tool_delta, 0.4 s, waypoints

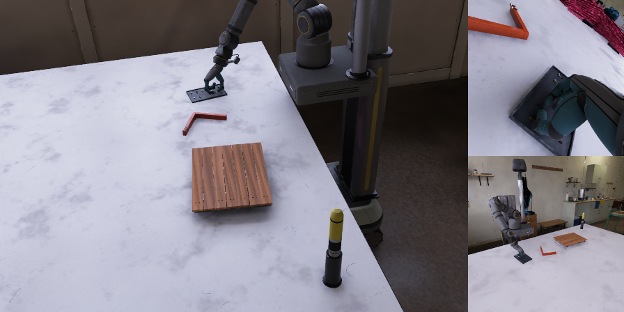R -139 1040 1845, 15 97 -17, -92 7 -38, 4, tips 15 27 90, 15 52 91, 6 36 62. Base. Camera 1802, -4 59 80, 100 6 0

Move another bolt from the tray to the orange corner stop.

R500500503500500500496t499504500i500496501m500500500 B500500500
